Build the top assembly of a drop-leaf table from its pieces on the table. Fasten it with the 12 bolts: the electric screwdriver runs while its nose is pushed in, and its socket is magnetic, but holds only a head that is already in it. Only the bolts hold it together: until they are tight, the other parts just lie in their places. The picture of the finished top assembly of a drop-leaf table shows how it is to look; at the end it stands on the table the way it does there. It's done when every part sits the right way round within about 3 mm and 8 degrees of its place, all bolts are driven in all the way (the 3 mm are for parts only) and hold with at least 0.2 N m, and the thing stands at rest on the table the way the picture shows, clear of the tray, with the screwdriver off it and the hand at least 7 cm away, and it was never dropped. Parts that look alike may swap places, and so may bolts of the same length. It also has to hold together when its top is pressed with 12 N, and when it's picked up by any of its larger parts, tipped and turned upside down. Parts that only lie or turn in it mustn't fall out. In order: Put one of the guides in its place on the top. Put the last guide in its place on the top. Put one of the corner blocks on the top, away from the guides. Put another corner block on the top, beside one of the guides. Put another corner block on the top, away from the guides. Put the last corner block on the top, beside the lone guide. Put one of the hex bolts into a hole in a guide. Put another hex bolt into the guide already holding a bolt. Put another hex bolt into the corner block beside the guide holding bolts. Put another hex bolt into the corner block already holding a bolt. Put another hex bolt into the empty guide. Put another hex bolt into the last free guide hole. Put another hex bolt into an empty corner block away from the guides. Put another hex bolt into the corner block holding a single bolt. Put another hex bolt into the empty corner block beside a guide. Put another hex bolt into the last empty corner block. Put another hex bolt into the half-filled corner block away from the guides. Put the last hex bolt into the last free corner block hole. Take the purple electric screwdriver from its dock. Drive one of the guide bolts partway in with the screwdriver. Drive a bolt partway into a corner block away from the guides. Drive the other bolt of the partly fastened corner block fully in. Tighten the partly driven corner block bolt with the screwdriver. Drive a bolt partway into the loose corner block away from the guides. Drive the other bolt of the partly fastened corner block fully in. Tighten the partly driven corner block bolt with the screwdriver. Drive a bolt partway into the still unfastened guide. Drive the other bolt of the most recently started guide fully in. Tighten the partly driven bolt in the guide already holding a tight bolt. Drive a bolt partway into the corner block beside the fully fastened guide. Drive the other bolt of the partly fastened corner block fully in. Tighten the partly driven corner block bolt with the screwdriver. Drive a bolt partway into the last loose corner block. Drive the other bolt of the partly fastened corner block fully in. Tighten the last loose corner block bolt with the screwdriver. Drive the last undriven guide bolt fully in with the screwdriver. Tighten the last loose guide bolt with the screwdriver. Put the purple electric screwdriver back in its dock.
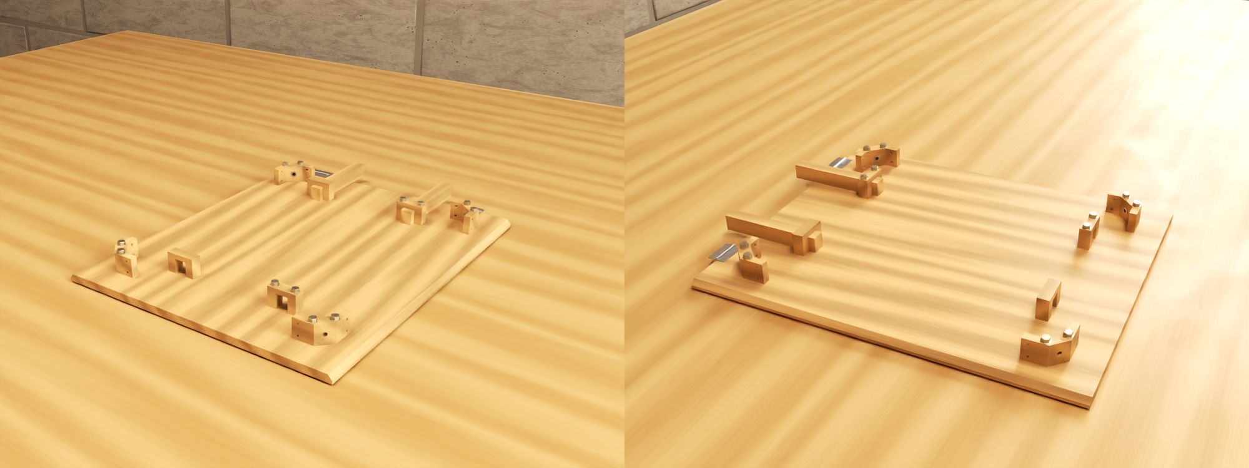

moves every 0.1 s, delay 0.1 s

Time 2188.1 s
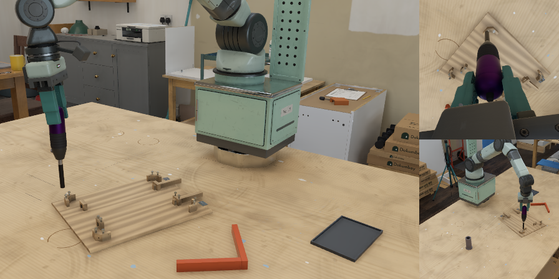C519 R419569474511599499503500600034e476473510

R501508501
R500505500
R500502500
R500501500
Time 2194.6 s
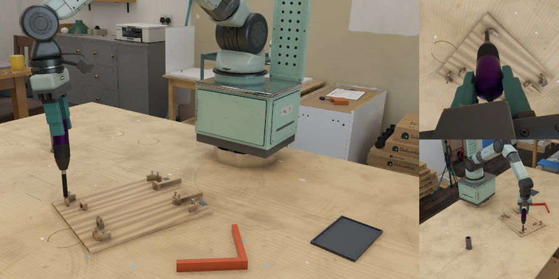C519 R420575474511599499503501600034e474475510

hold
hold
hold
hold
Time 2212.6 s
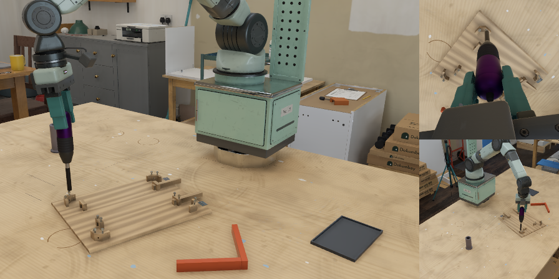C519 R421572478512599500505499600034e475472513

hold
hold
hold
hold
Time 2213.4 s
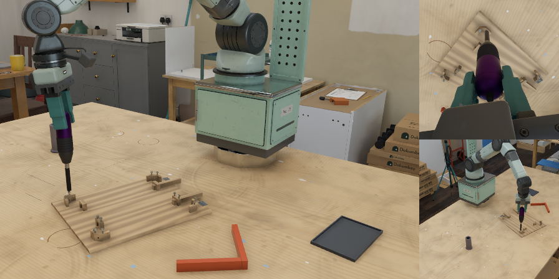C519 R421572478512599500505499600034e474472513

hold
hold
hold
hold
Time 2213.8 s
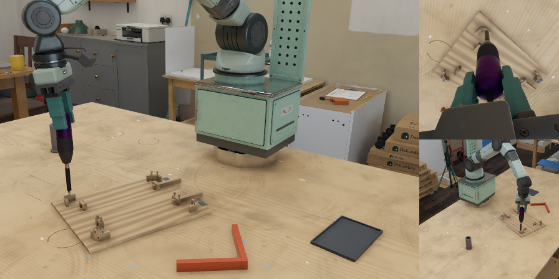C519 R421572478512599500505499600034e474472513

hold
hold
hold
hold
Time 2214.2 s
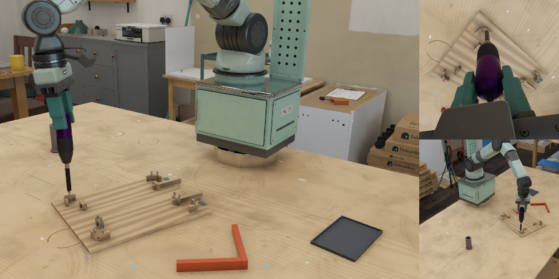C519 R421572478512599500505499600034e474472513

R500499499
hold
hold
hold
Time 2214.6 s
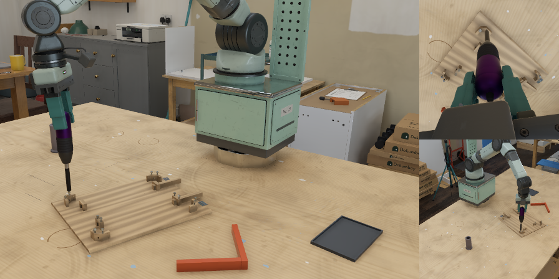C519 R421572478512599500505499600034e474472513

hold
hold
hold
hold
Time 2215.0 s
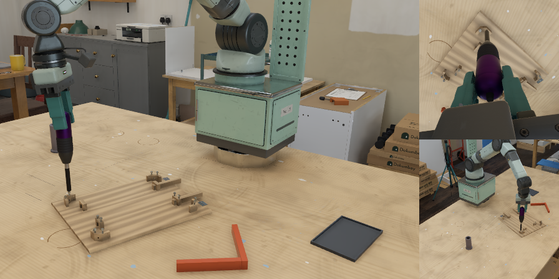C519 R421572478512599500505499600034e474472513

hold
hold
hold
hold
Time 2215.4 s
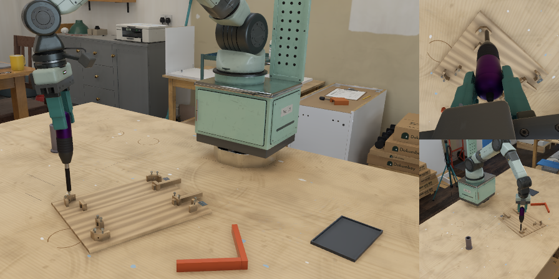C519 R421572478512599500505499600034e474472513

hold
hold
hold
hold
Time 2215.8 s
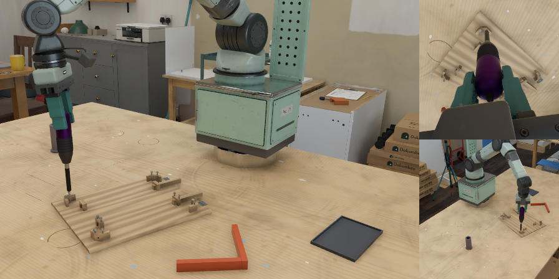C519 R421572478512599500505499600034e474472513

hold
hold
hold
hold
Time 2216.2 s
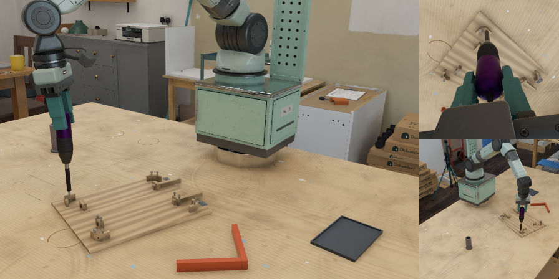C519 R421572478512599500505499600034e474472513

hold
hold
hold
hold
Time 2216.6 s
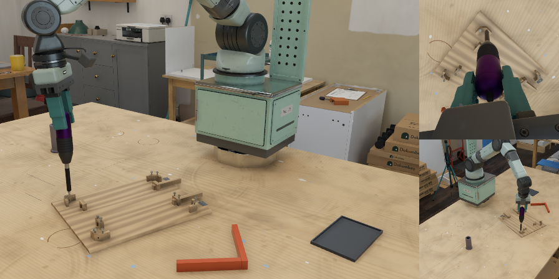C519 R421572478512599500505499600034e474472513

R499500500
R499502500
R500504500
R500504500
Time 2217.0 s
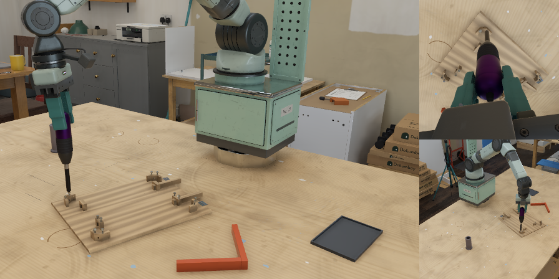C519 R421573478512599500505499600034e474472513

R500505500
hold
hold
R501503501
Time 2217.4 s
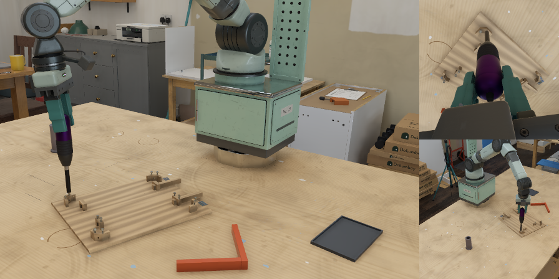C519 R421574478512599500505499600034e474473512

hold
R501504500
hold
hold
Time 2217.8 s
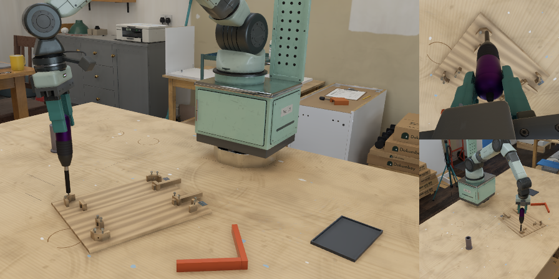C519 R421574478511599500505499600034e474473512

hold
R501504501
hold
hold
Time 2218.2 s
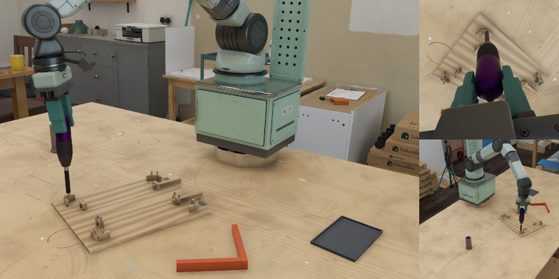C519 R421574478511599500505499600034e474473512

R501504500
hold
hold
hold
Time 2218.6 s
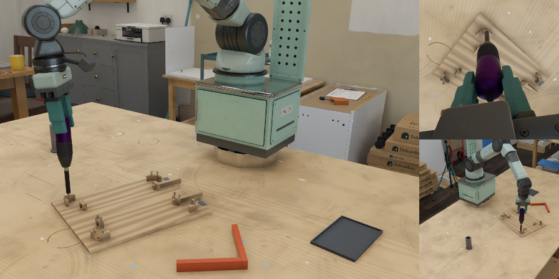C519 R421575478511599500505499600034e474473512

hold
R501504501
hold
hold
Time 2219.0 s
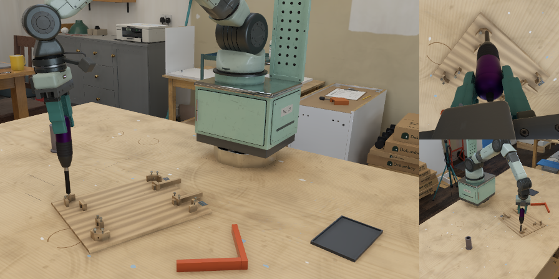C519 R421575478511599500505499600034e474473512

hold
R501504500
hold
Re495501504
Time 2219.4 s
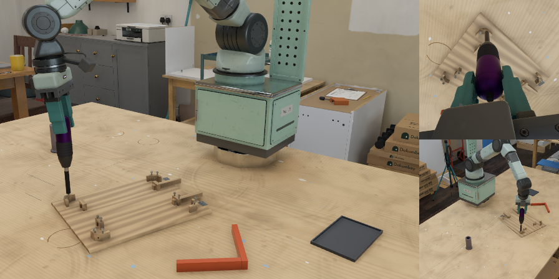C519 R420575478511599500505499600034e474473512

hold
hold
hold
hold
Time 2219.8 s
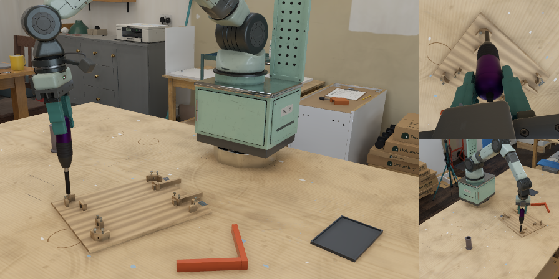C519 R420575478511599500505499600034e473473513

hold
R501504500
hold
hold
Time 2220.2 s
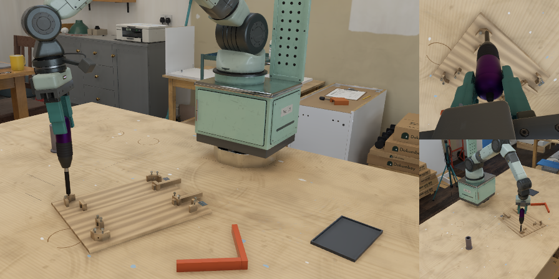C519 R420575478511599500505499600034e473473513

R501504501
hold
hold
R501504500
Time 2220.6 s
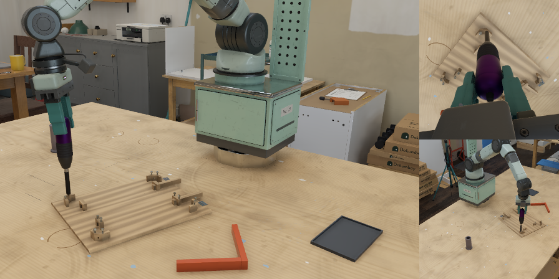C519 R420575478511599500505499600034e473473513

hold
hold
hold
hold
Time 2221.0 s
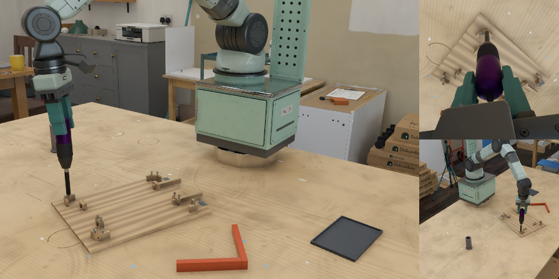C519 R420576478511599500505499600034e473473513

R501504501
hold
R501504500
R501504500
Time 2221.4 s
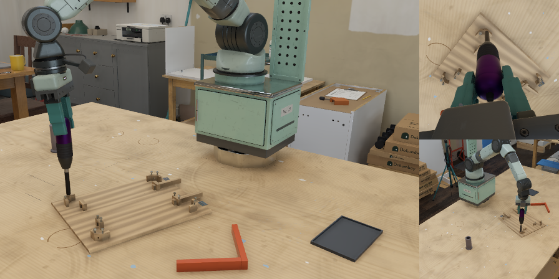C519 R421576478511599500505499600034e473473513

hold
hold
hold
R501504500
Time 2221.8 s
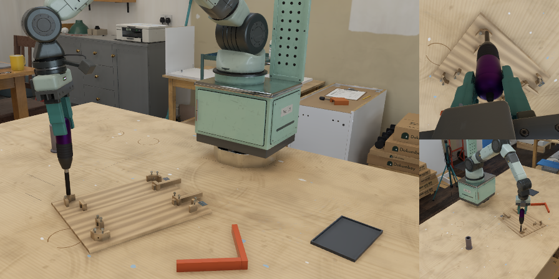C519 R421576478511599500505499600034e473473513

hold
hold
R501504501
hold
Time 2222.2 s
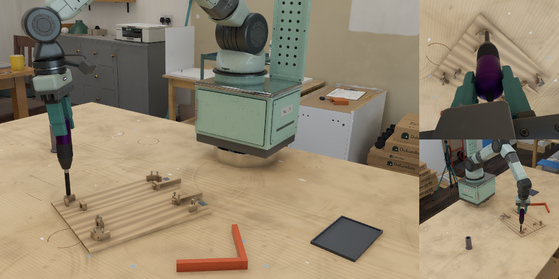C519 R420576478511599500505499600034e472474513

hold
R501504500
hold
hold
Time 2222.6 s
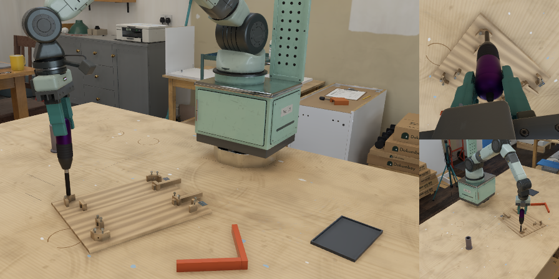C519 R421576478511599500505499600034e472473513

hold
R501505500
hold
R501504500
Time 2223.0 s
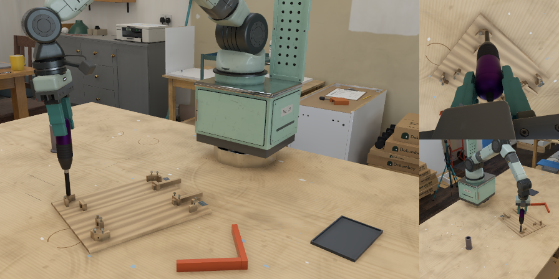C519 R420576478511599500505499600034e472474513

hold
hold
hold
hold
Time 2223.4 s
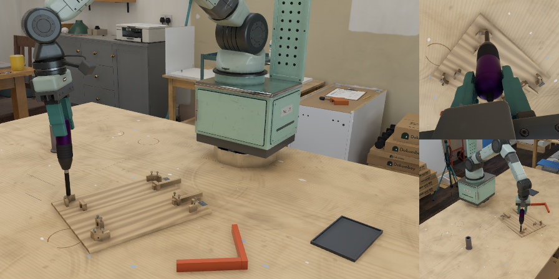C519 R420576478511599500505499600034e472474513

hold
hold
hold
hold
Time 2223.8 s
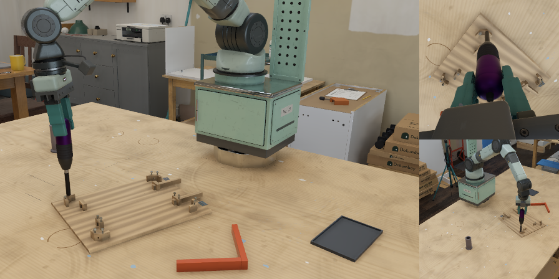C519 R420576478511599500505499600034e472474513

hold
hold
hold
Re495501504
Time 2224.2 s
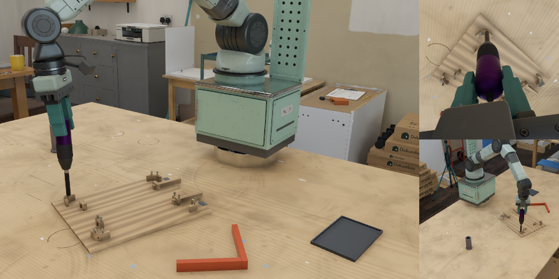C519 R420576478511599500505499600034e472474513

hold
R501504501
hold
hold
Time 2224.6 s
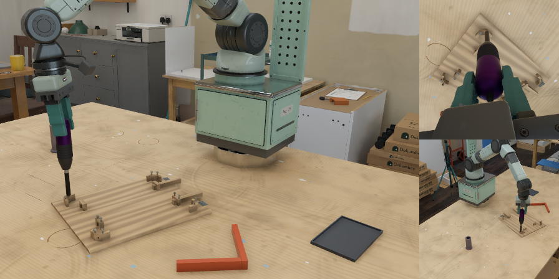C519 R420576478511599500505499600034e471473514

hold
hold
hold
hold
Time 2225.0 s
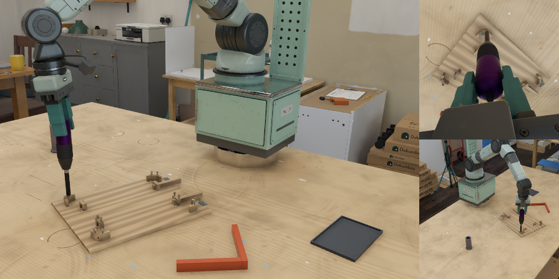C519 R420576478511599500505499600034e471473514

hold
hold
hold
hold
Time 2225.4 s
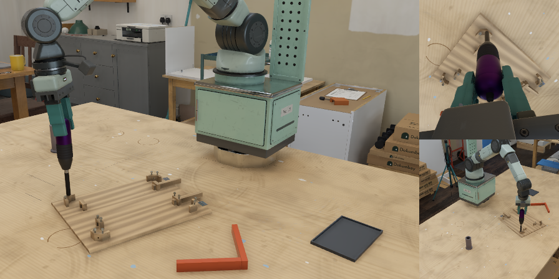C519 R420576478511599500505499600034e471473514

hold
hold
hold
hold
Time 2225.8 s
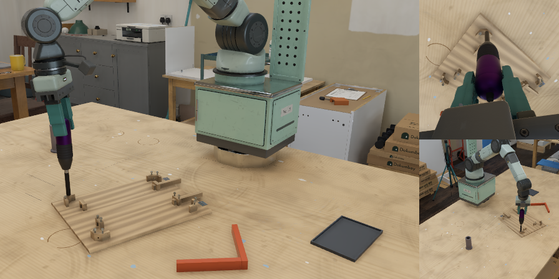C519 R420576478511599500505499600034e471473514

hold
hold
hold
hold
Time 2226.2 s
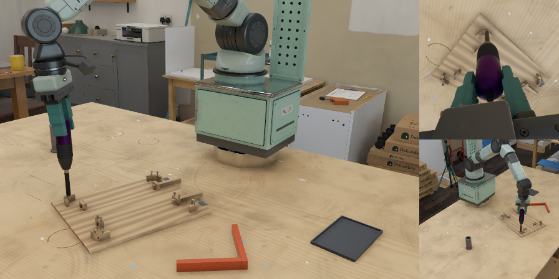C519 R420576478511599500505499600034e471473514

hold
hold
hold
hold
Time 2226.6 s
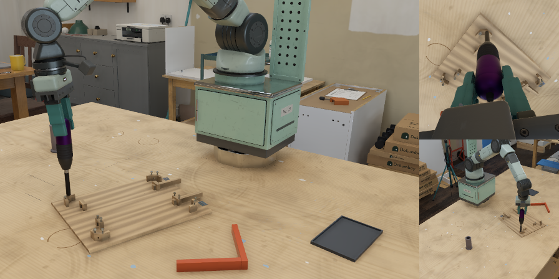C519 R420576478511599500505499600034e471473514

hold
hold
R502502498501500500500
R502500495503500500500
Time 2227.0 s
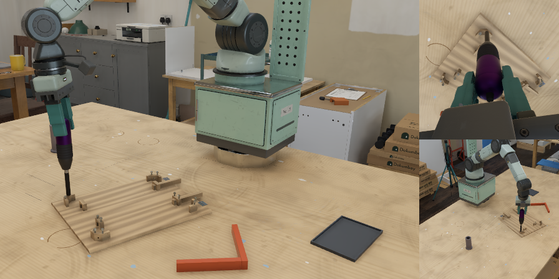C519 R420576478511599500505499600034e471473514

R503500491506500501500
R503501489508500501500
R504503486510500502500
R504503485511500502500
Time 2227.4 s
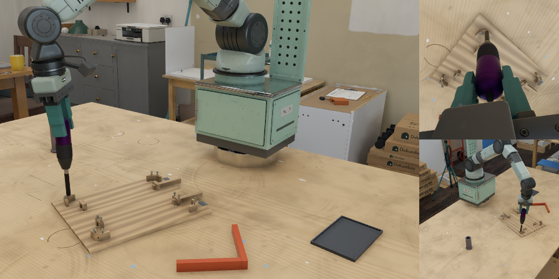C519 R421575475510599508505491599034e474476510

R505504484511500502500
R505505484511500502500
R505506483512500503500
R504506483511500502500
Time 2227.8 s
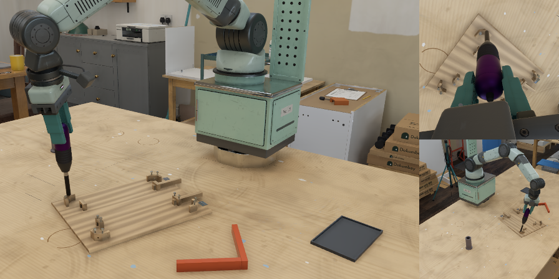C519 R423577468506597524506475597034e476485500

R504506484510500502500
R503506486509501502500
R503505488507500502500
R502503491505500501500
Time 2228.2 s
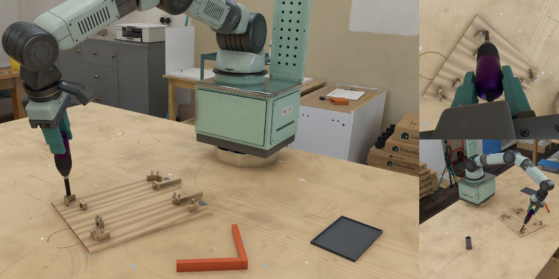C519 R424579462503592540507460591034e477499493

R501500495503500500500
R500496499
R499490505496500499500
R497483512490500498500
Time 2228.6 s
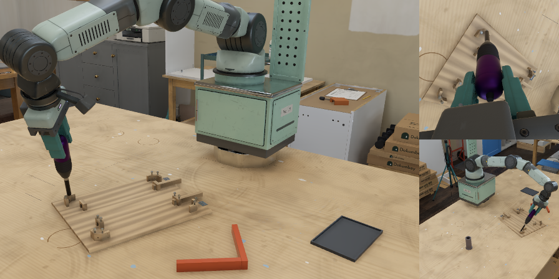C519 R425579460503589545507455589034e477505491

R496480516488500498500
R496484514490501498500
R496487513490501498500
R493487515487501497500
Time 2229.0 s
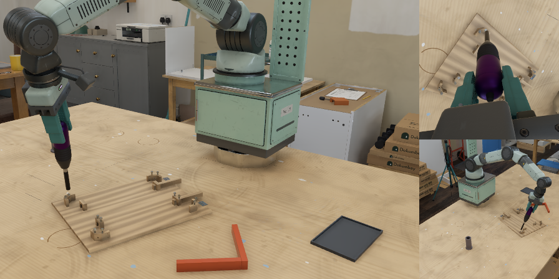C519 R423573465505595531507469595034e478489497

R491488516484501497500
R489492516484501497500
R491497513486500497500
R493500511489500497500
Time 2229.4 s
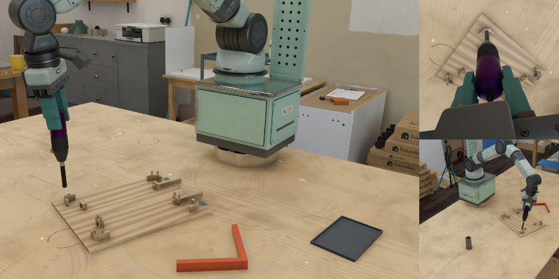C519 R420569471509599510507489599034e475476508

R496500507494500498500
hold
hold
hold
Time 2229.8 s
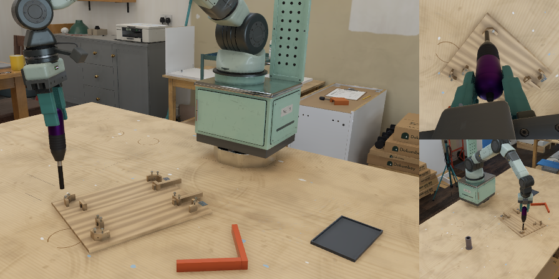C519 R418570474512599500507499600034e472474514

hold
hold
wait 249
R503502500
R506506500
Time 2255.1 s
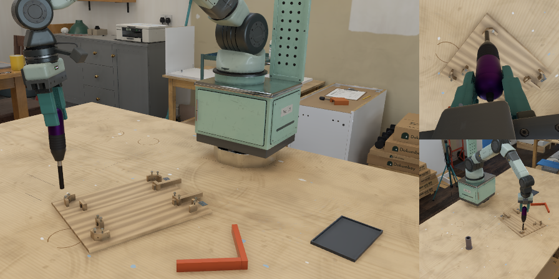C519 R418569474512599500507499600034e472474514

R506508500
R503507500
R501505500
R500503500
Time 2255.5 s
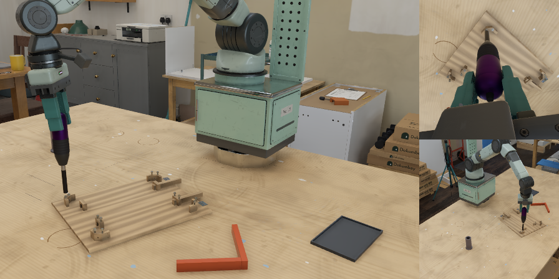C519 R420573474512599500507499600034e472474513

hold
hold
hold
hold
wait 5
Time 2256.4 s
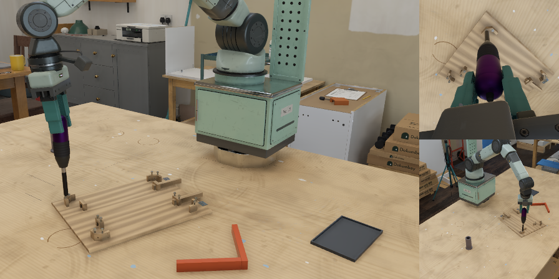C519 R420574474512599500507499600034e472474513

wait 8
R500499499
hold
hold
R499499500
hold
hold
hold
hold
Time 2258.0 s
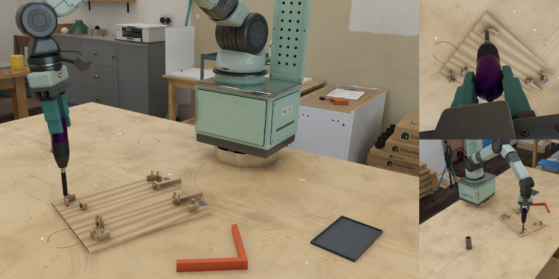C519 R420574474512599500507499600034e472474513

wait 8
R500501500
R500503500
R500505500
R501505500
hold
